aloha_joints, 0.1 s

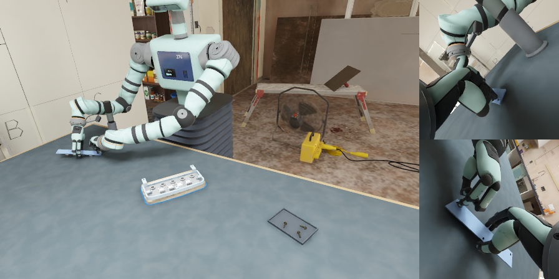R joints 19 26 -2 104 63 -90 -4, 503 -270 25, 11 -16 -98, 75 66 -2, 37, tips 13 15 104, 18 64 105, 4 64 105. L joints 56 -1 -51 50 113 -45 -63, 459 -214 17, 0 -50 -87, 1 87 -50, 0, tips 17 -37 68, 16 -32 100, 5 -37 62. Torso joints 229. Base. Camera 1030 766 549, -75 -49 -44, -53 85 -4
[0.982, -0.019, -0.884, 0.878, 1.965, -0.791, -1.097, 0.00, 0.017, -0.037, 0.068, 0.016, -0.032, 0.100, 0.005, -0.037, 0.062, 0.329, 0.459, -0.027, 1.817, 1.096, -1.566, -0.075, 0.46, 0.013, 0.015, 0.104, 0.018, 0.064, 0.105, 0.004, 0.064, 0.105, 0.229, 0.000, 0.000, 0.000]

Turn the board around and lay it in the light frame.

[0.981, -0.021, -0.884, 0.873, 1.965, -0.790, -1.101, 0.00, 0.018, -0.037, 0.068, 0.016, -0.031, 0.100, 0.005, -0.037, 0.062, 0.329, 0.459, -0.027, 1.816, 1.096, -1.566, -0.076, 0.35, 0.013, 0.020, 0.104, 0.018, 0.059, 0.105, 0.004, 0.059, 0.105, 0.229, 0.000, 0.000, 0.000]
